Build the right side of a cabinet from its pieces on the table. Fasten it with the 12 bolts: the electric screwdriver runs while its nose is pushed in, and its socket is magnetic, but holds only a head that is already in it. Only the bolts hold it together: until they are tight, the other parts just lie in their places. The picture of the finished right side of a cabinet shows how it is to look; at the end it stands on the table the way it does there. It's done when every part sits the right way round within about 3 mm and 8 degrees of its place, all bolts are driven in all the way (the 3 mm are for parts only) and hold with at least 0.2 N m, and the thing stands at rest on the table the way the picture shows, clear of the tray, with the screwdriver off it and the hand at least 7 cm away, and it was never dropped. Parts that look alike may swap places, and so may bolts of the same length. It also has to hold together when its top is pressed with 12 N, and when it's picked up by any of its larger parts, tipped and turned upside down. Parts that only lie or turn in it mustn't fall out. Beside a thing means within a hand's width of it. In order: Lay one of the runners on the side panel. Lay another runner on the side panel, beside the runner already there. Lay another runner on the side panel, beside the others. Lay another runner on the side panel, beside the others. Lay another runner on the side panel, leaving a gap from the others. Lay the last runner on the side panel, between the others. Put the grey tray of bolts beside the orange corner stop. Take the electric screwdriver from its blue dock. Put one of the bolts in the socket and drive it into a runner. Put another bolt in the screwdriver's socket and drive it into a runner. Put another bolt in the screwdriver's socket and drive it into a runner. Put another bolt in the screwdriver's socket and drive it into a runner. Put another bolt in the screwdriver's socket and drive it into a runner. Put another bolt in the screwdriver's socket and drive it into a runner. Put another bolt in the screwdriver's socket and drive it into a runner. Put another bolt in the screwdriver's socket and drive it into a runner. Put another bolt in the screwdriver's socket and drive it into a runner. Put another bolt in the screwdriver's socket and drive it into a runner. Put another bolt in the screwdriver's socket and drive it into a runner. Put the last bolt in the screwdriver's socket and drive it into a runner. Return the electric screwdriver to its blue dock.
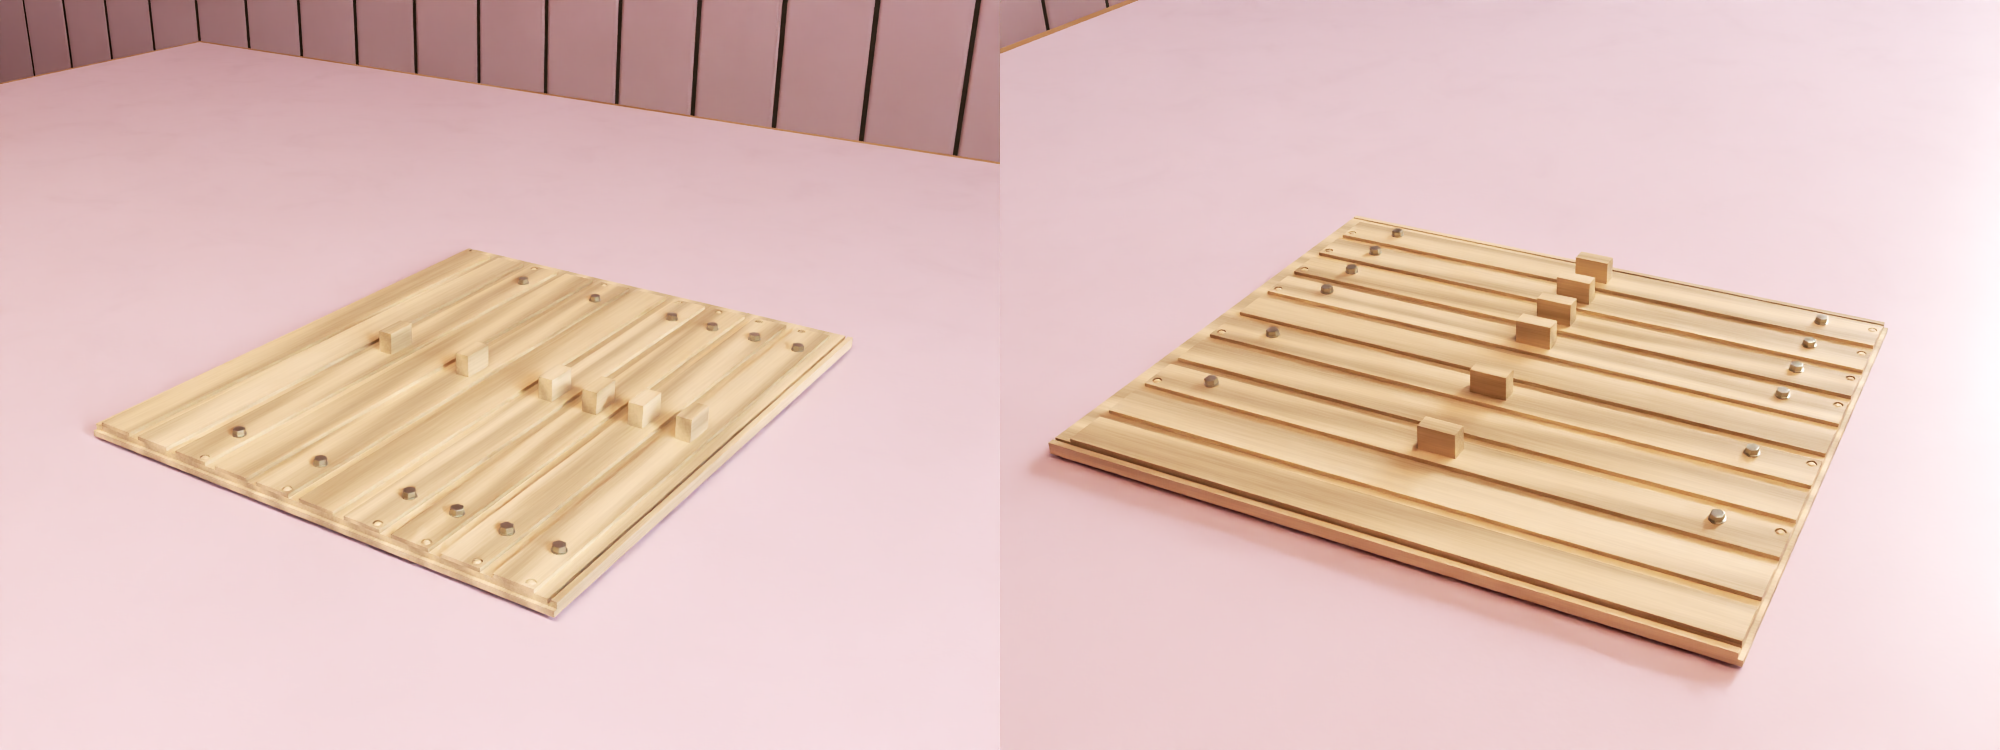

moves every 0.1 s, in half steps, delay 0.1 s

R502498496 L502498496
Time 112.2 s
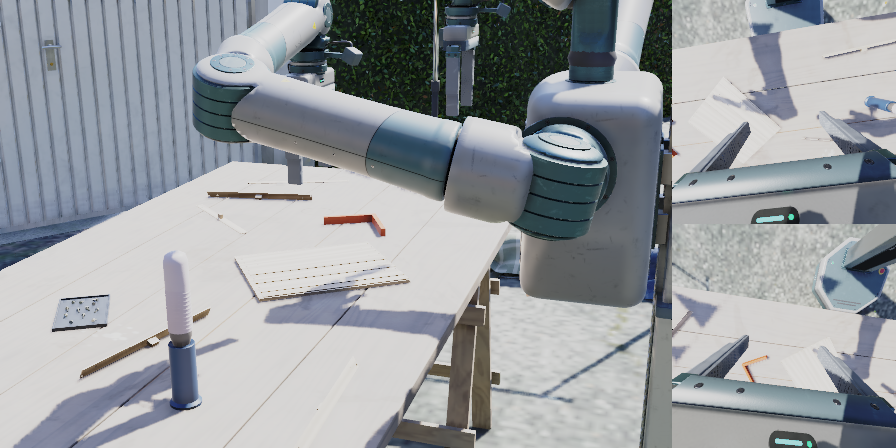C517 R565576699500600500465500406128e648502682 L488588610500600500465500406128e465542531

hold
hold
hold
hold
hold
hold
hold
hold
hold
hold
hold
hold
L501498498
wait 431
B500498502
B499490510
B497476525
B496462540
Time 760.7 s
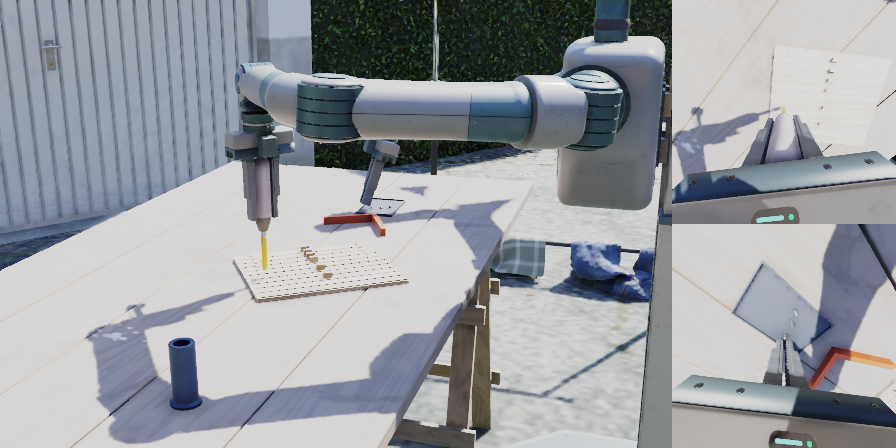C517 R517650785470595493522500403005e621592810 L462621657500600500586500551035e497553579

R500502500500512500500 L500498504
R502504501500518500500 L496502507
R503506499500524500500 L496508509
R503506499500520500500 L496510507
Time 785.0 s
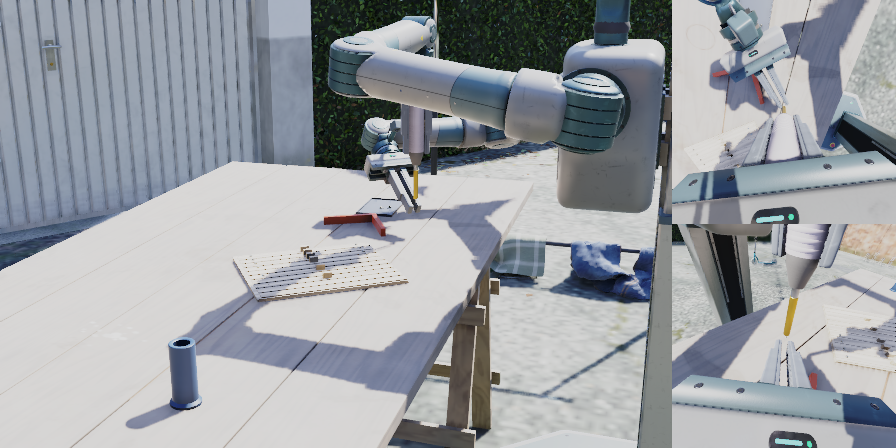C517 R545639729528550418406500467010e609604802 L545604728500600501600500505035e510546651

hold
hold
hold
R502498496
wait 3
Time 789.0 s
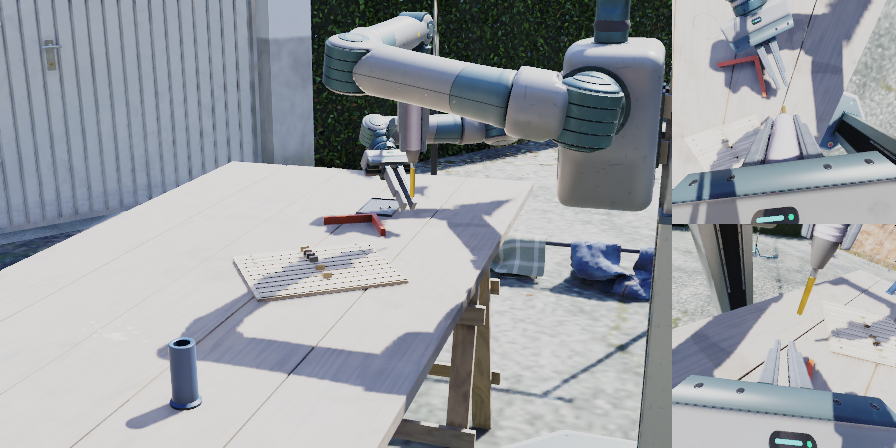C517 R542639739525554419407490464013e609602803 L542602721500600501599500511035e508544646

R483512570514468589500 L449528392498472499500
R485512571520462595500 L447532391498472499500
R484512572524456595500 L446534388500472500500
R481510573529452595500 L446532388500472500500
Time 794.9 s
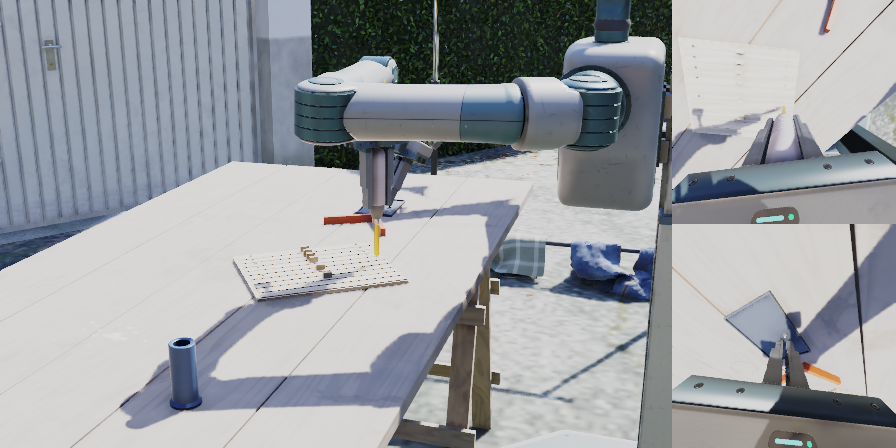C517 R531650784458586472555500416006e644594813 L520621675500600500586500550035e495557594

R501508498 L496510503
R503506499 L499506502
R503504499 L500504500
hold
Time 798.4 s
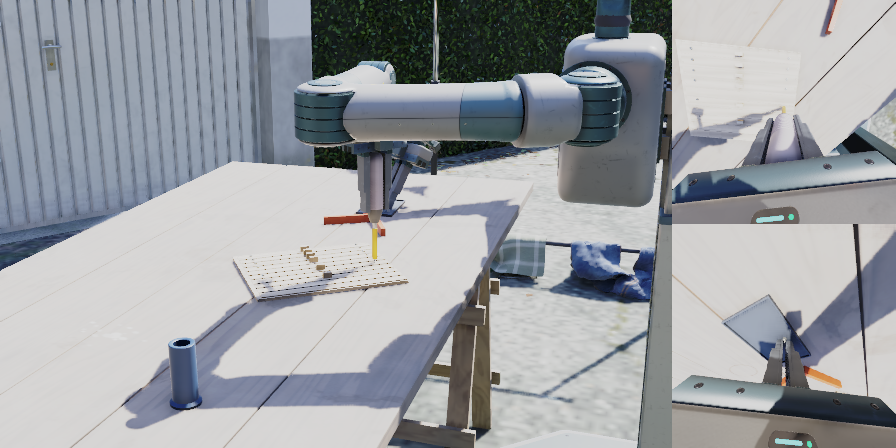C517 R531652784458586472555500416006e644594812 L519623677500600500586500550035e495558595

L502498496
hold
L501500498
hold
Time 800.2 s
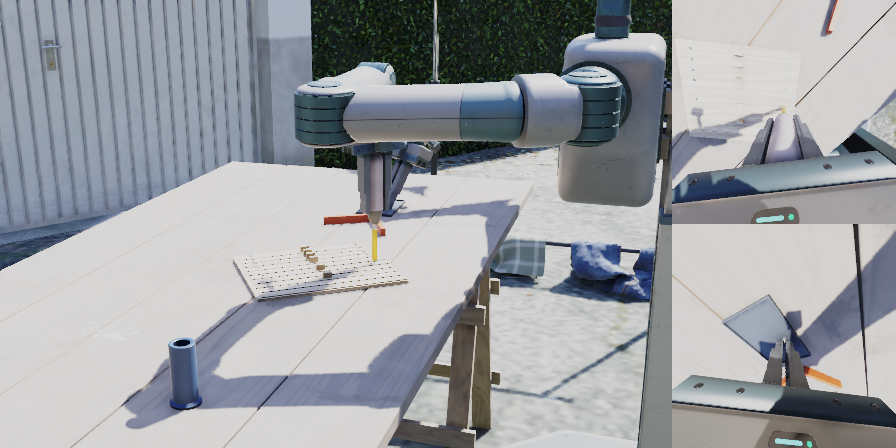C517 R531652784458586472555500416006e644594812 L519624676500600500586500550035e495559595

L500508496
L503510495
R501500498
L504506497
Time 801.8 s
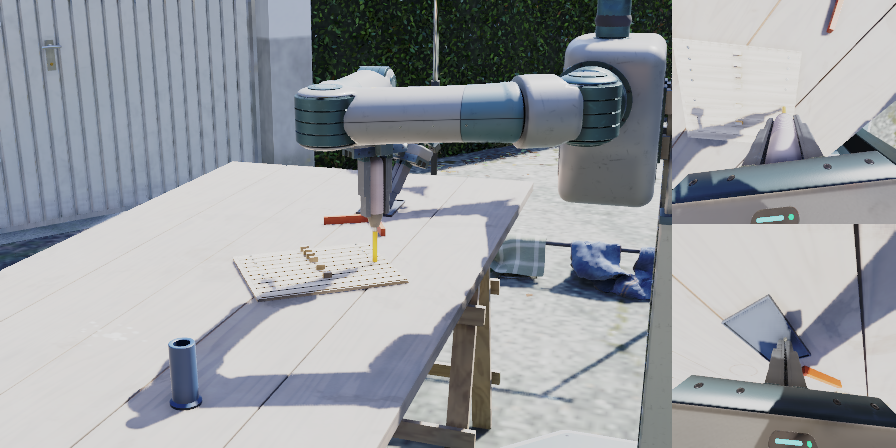C517 R531652784458586472555500416002e644594812 L519626677500600500586500550035e495560595

hold
L499506497
hold
hold
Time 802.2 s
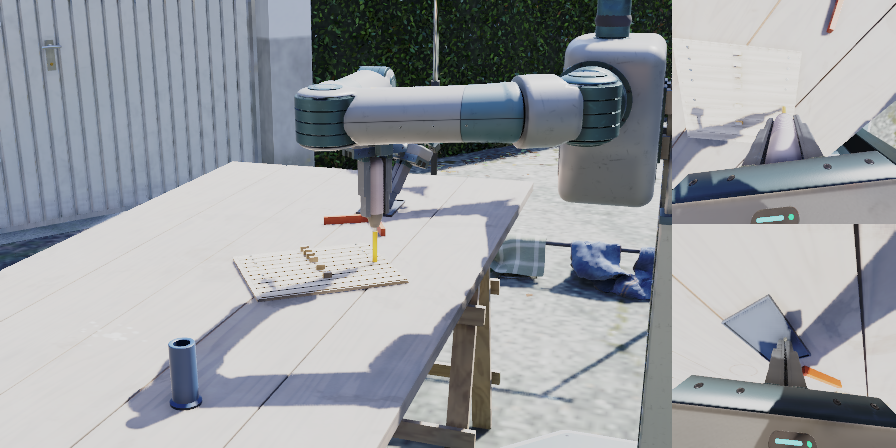C517 R531652784458586472555500416002e644594812 L519626677500600500586500550035e495560595

L502506496
hold
R502498496
R502494496
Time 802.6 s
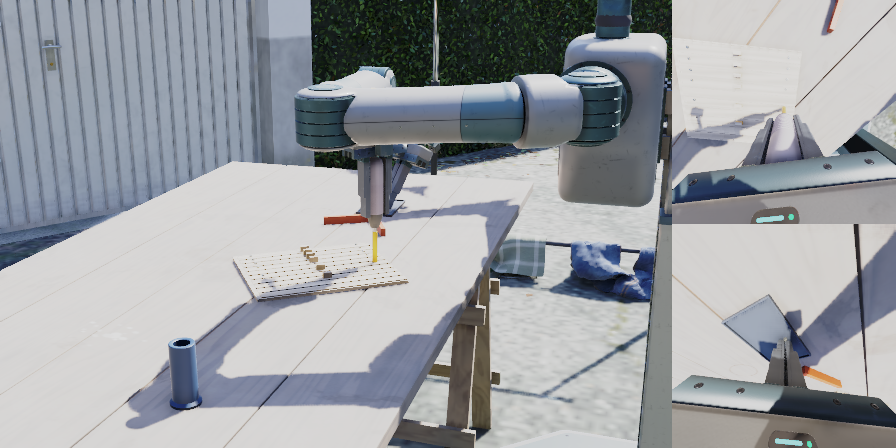C517 R531652784458586472555500416002e644594812 L519626676500600500586500550035e495560595

R501490498
R501484498
R499480497
R500480496
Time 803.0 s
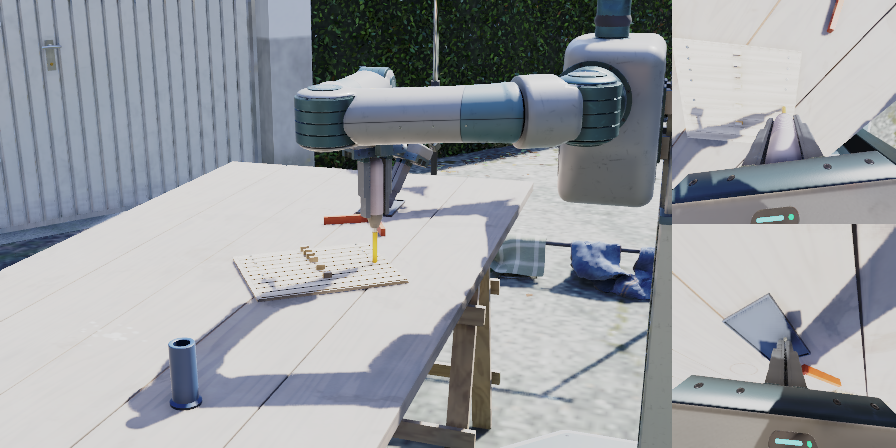C517 R531651784458586472555499416002e644594812 L519626677500600500586500550035e495560595

R499484497
R501488498
L502506496500500500500
R501496498
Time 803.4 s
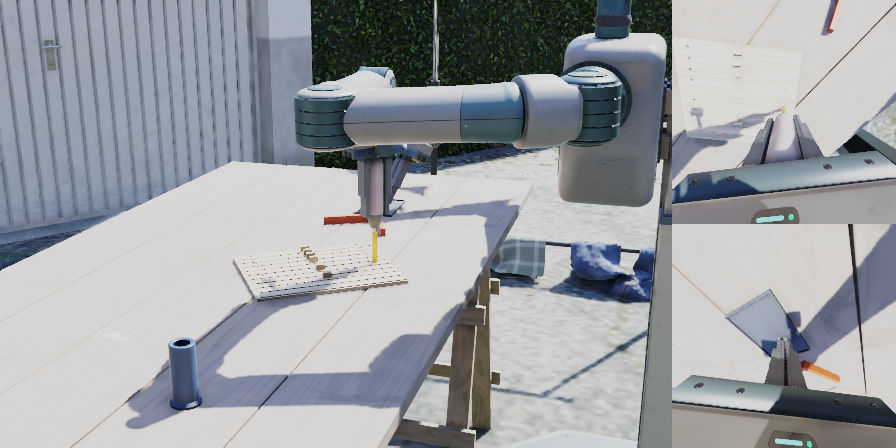C517 R531649784458586472555499416002e644593813 L519626676500600501586500551035e495560595

hold
hold
hold
hold
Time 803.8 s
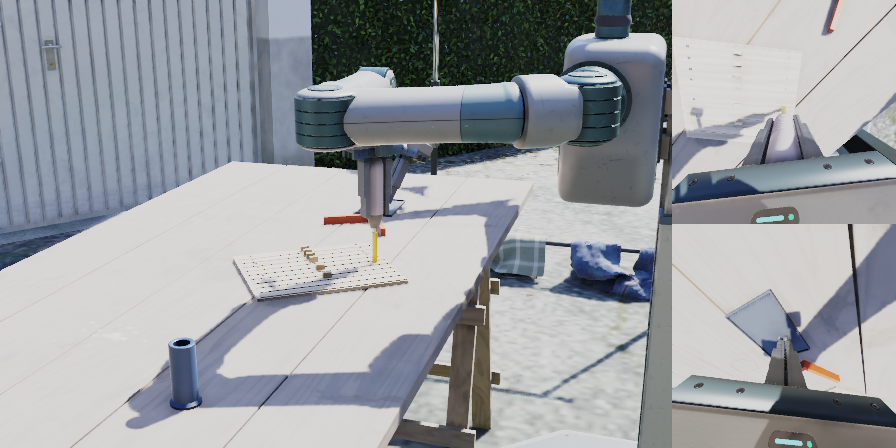C517 R531649784458586472555499416002e644593813 L519626676500600501586500551035e495560595

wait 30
R501492498 L502502496
R499484497 L502500496
R500474491496504496500 L503498499496500503500
R503470481487512487500 L504498504491500504500
R507472463470526474500 L511498514481500511500
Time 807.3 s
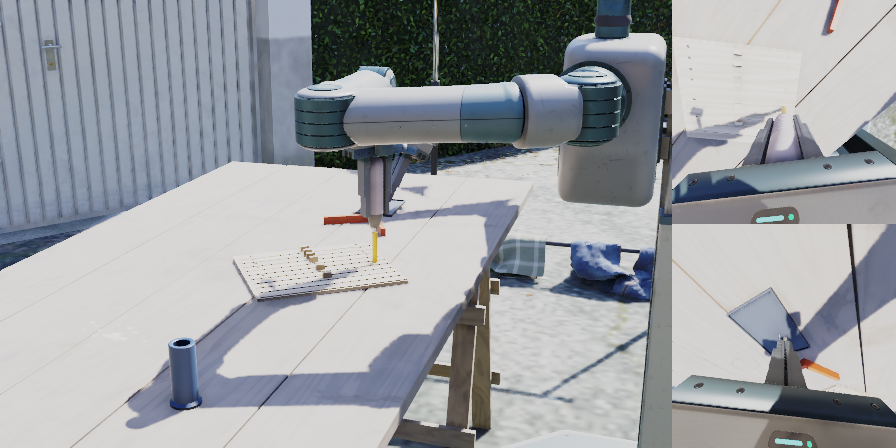C517 R530647784458586472555499416002e643592813 L519626677500600500586500551035e495560595

R511478447455542460500 L515500523471500514500
R515486434445554444500 L521502530463500520500e516458639
R519490425442560433500e438518489 L523506534461500521500e528434655
R519490420443562425500 L522508533461500521500e540424654
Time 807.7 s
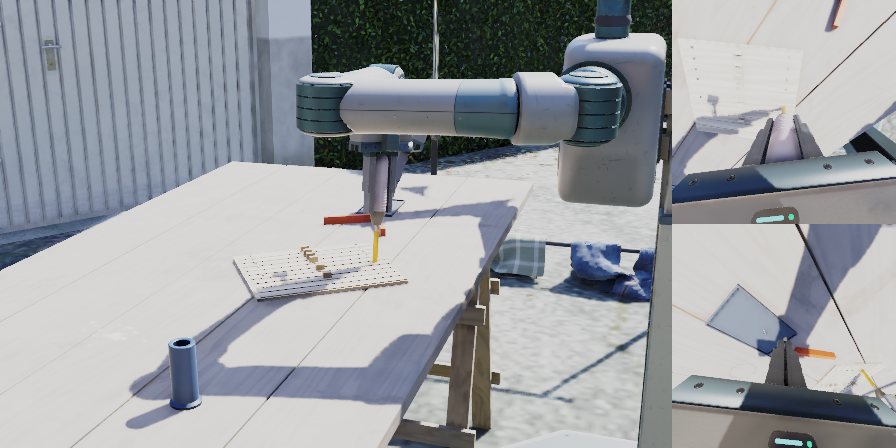C517 R532643776468586460533471410002e638593812 L521626680493599486586514550035e496556611

R519488418448562421500 L521508530463500520500e550428647
R518490419452560416500 L518508527470500516500e549446622
R517490421458558410500 L514502521479500512500e542462590
R518490424462556405500 L513488520
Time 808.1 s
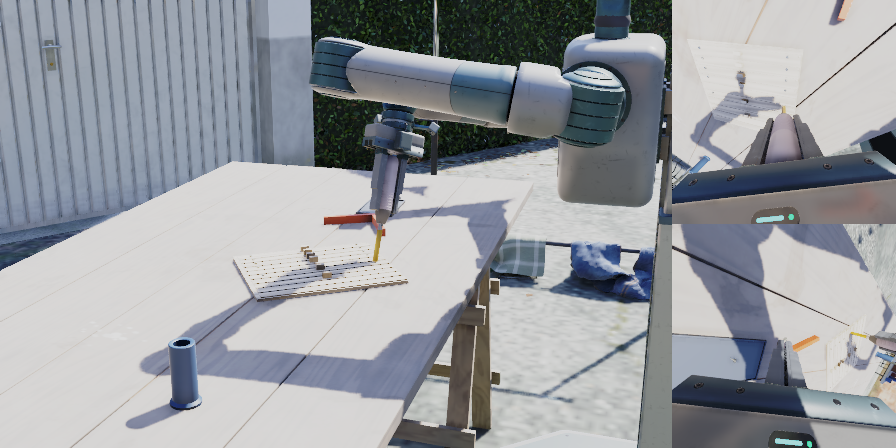C517 R535642763489580441480440422002e627596810 L524627686481591463583535544035e503543636

R519488422468552402500 L512472521
R520488423475548398500 L520456537506500496500
R519486422479542398500 L529446554515500492500
R520488423485536405500 L540440576524500487500e512472512
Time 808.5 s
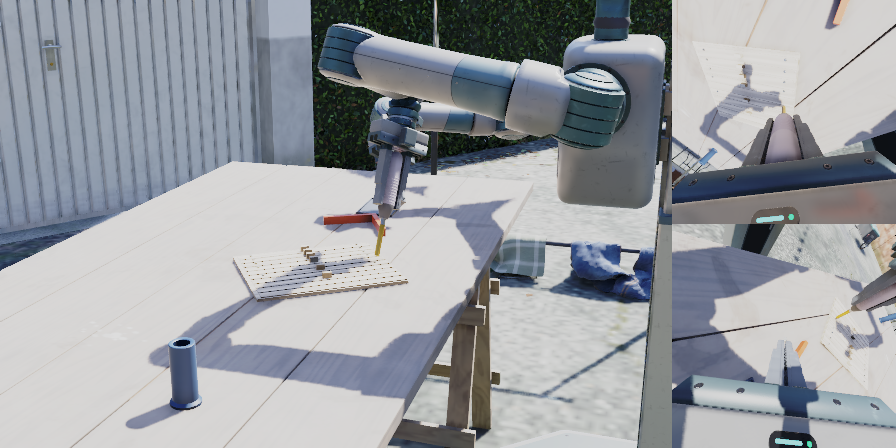C517 R538641751511567427427455448002e616599806 L526624691480589459582538543035e507539643

R519490420490528421500 L548436593530500484500
R522490424494518444500 L553432600536500482500
R522494428498510468500 L558430604538500483500
R521496444498504486500 L558432603538500483500
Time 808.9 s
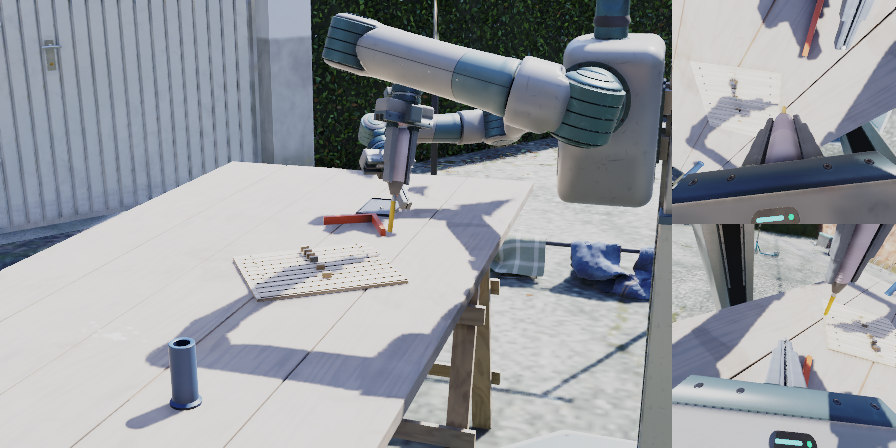C517 R541639738526552419406494465002e608602802 L533614705487596474584524548035e509535646

R517498457 L558434603536500482500
R511498474 L550448588530500484500
R505498485 L538464568524500487500
R502498492 L525484539515500492500
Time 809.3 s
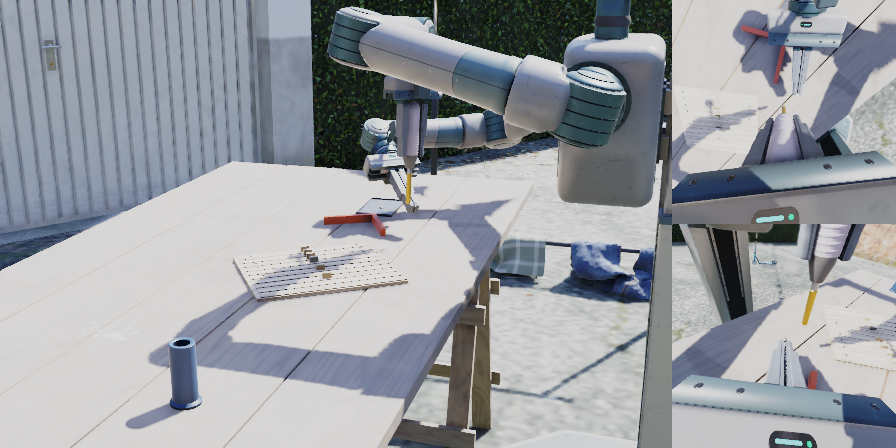C517 R544639730528550418406500467002e609604801 L542604723497600494586506551035e511533649

L513496518
L507502504
L504504497
hold
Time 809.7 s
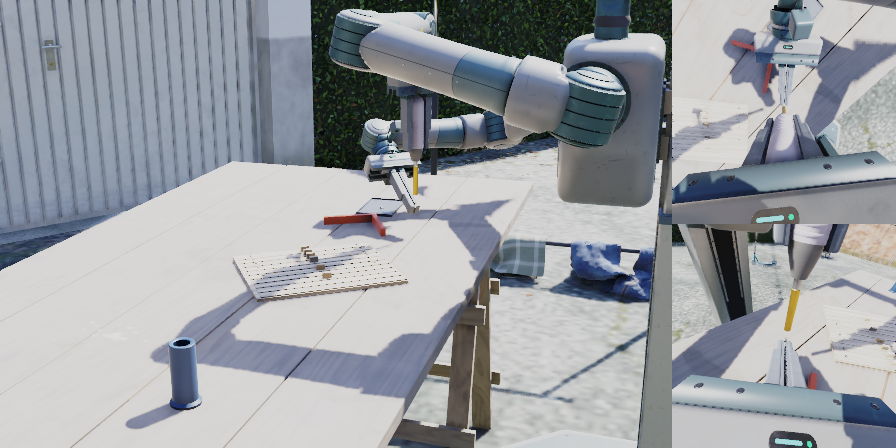C517 R545639729528550418406499467002e609604801 L545603728501600500586499551035e512534650

hold
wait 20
L502498496
R501498498 L502506496
L501514498
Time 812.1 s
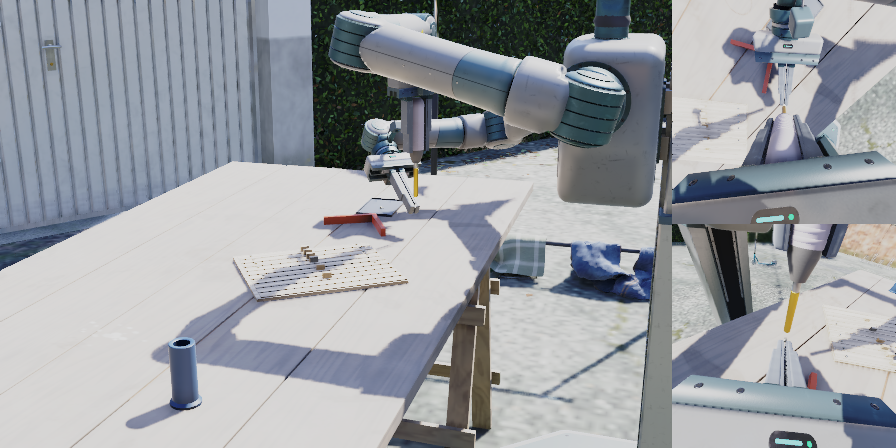C517 R545639729528550418406499467002e609604801 L545603728500600500586499551035e512534650

R500498500 L501518498
R500498500 L501516498
L502512496
L502508496
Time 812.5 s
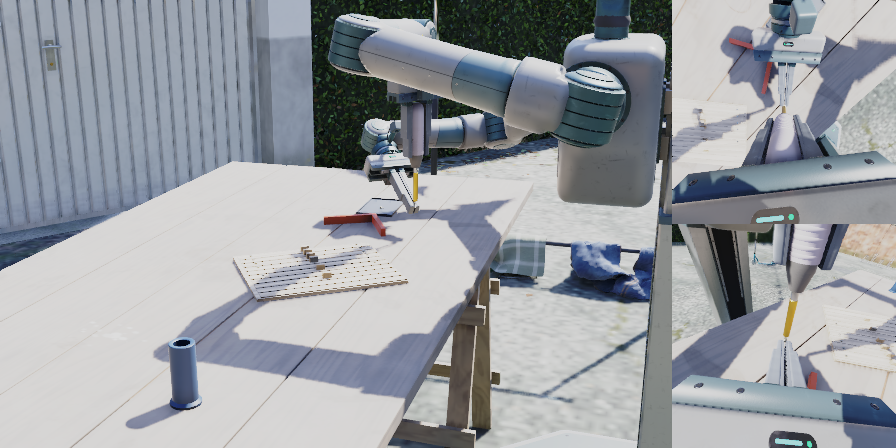C517 R544639730528550418406499467002e609604801 L545607728500600500586500551035e511536650

L501504498
L501504498
R502494496
R503494495
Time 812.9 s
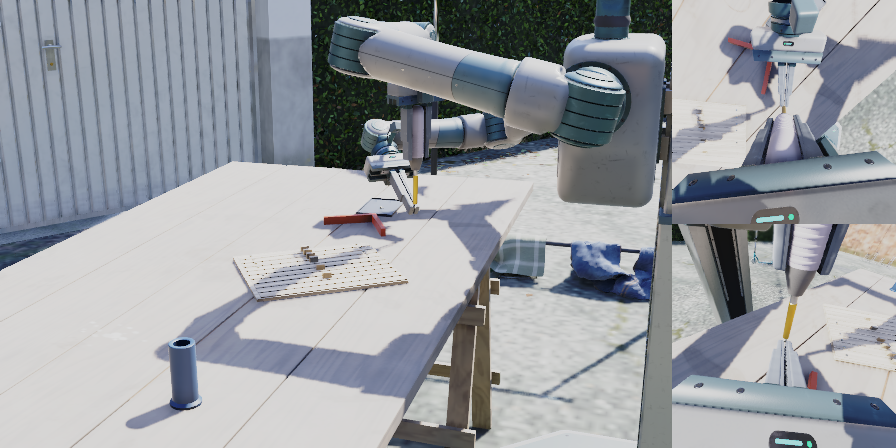C517 R544640730528550418406499467002e609604801 L545608728500600500586499551035e511537650

R504492493
L502500496
R503494495
R502494496500500500500
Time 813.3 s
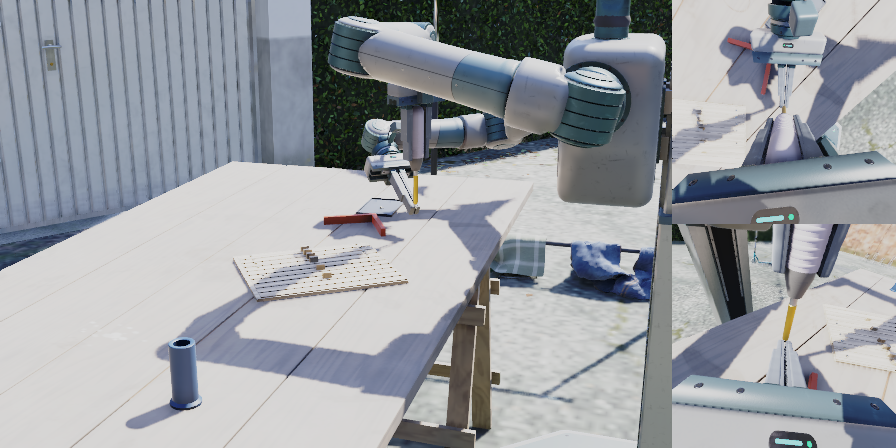C517 R545640729528551418406499467002e609604801 L545608728501600500586499551035e511537650

R501494498508500502500
R500494500513500504500
R499494502520500505500 L502500496
R498494504521500506500
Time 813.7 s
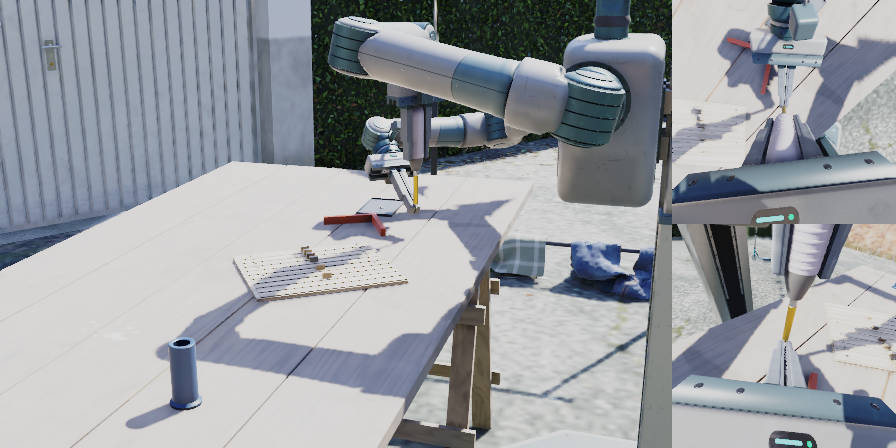C517 R545639729528554420406500467002e609603802 L545608728501600500586499551035e511537650

R500492504521500508500
R500492504519500507500
R501494503513500504500
hold
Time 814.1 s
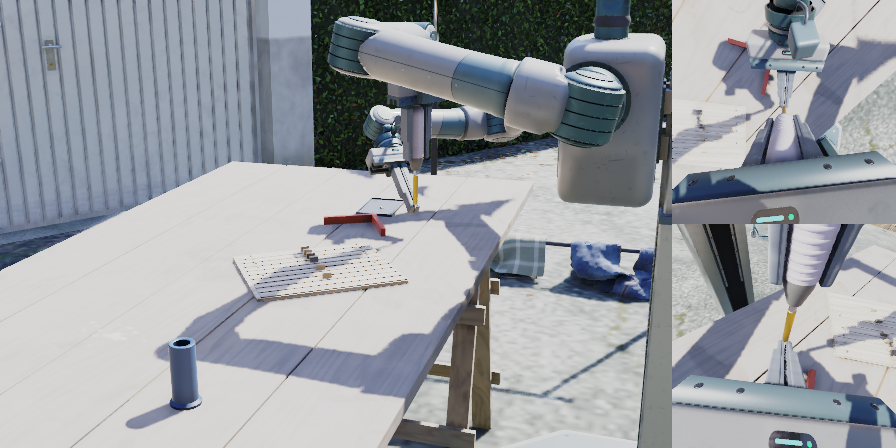C517 R545639730525565428406500467002e609600803 L545608728500600501586499551035e511537650

R500494500e496490503
R500494500500500500500
hold
hold
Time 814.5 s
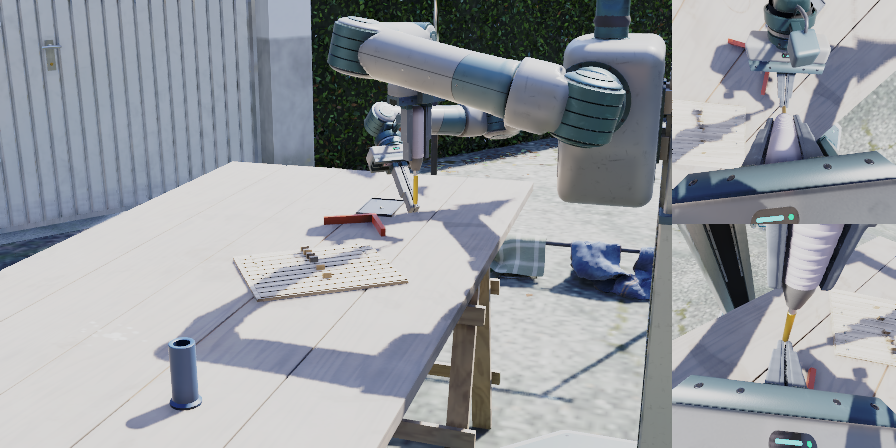C517 R544639730524567430406500467002e608598804 L545608728500600501586499551035e511537650

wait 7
R501494498 L503498495
L503496495
L503492495
hold
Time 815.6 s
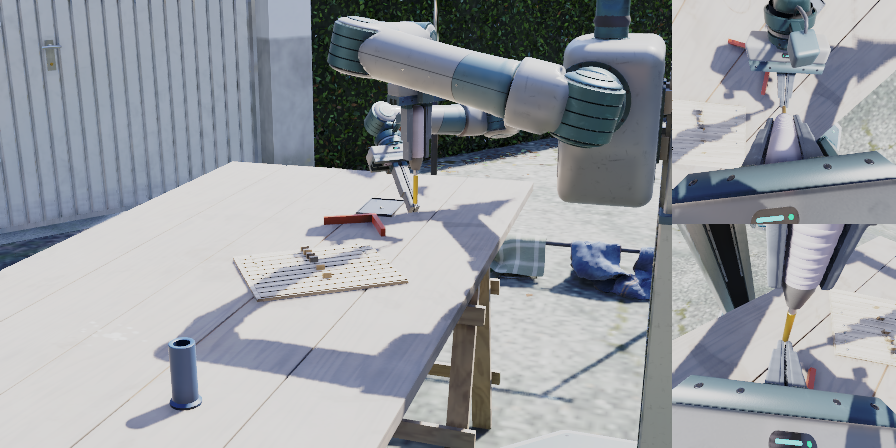C517 R544639730524567430406500467002e608598804 L545608728500600501586499551035e511537650

R501496498
hold
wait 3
L502496496
hold
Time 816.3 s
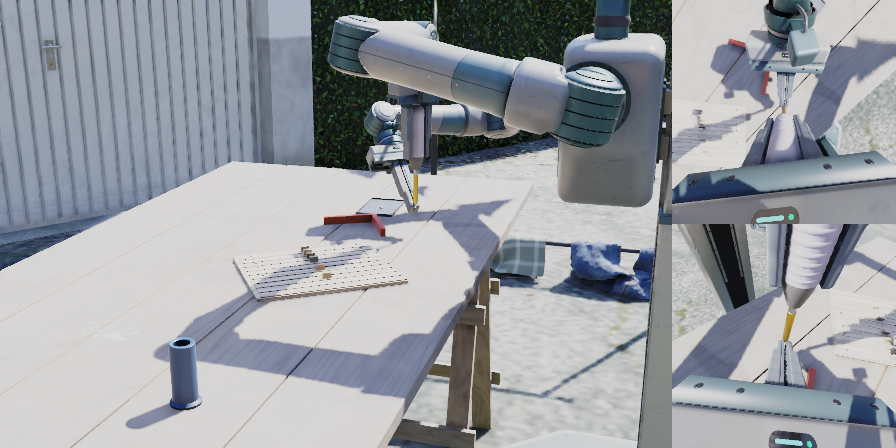C517 R544639730525567430406500467002e608598804 L545607728500600501586499551035e511536650

hold
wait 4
L502498496500478500500
L502502496500442500500
L504502497500410500500
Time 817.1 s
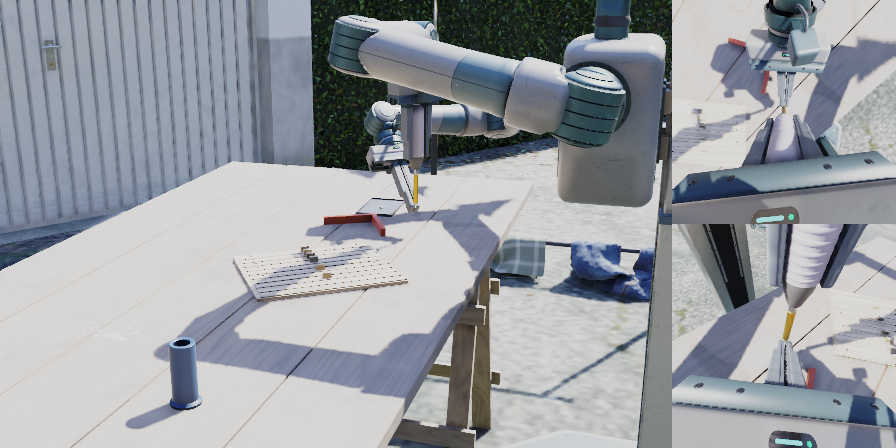C517 R544639730525567430406500467002e608598804 L545607728500600500585500553035e511536650

L504502497500394500500
L504500497500434500500
L502500496500504500500
L501500498500568500500
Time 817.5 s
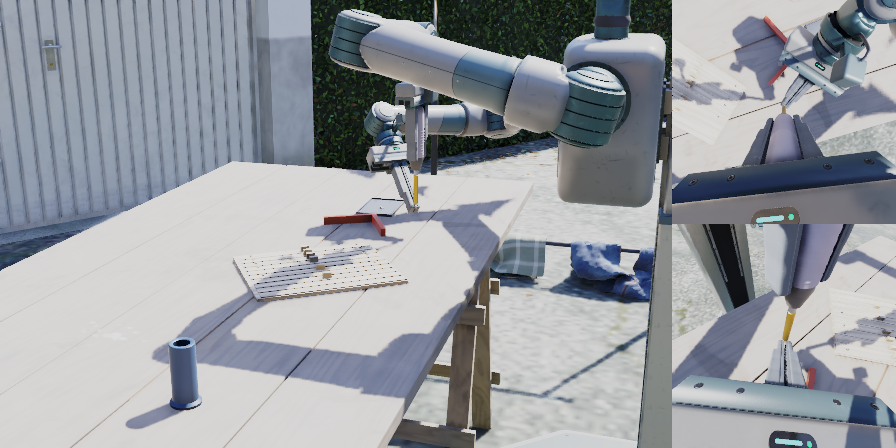C517 R545639730525567430406500467002e608598804 L545608728500600501548499588035e512534650

L499500497500602500500
L499500497500612500500
L500500496500614500500
L500498496498614499500
